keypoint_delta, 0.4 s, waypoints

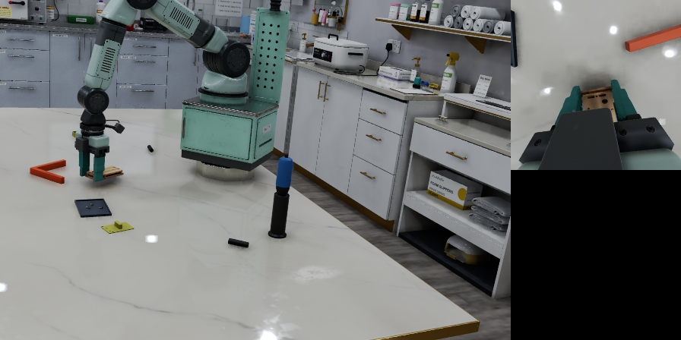R -427 565 1678, 0 100 0, -81 0 59, 51. Camera 598, 3 29 96, 100 -10 0

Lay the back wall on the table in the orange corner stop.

R490480518470501486530501513
